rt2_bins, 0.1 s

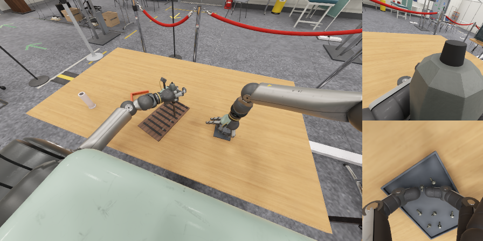R 535 -78 4, -9 10 -99, 46 89 5, 6, tips 0 -13 129, 23 103 129, 0 11 131, -23 102 129. L 635 199 170, 80 -59 -10, -57 -80 19, 0, tips 0 -3 138, 23 33 50, 0 16 77, -23 33 49. Base. Head 20 55. Camera 122 26 635, 54 20 -82, 35 -94 0

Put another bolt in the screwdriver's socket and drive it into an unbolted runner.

0 128 128 128 128 128 128 242 128 128 128 128 128 128 128 128 128 128 128 128 131 130 126 124 135 128 255 128 128 128 128 128 128 128 128 128 128 128 128 128 128 128 128 128
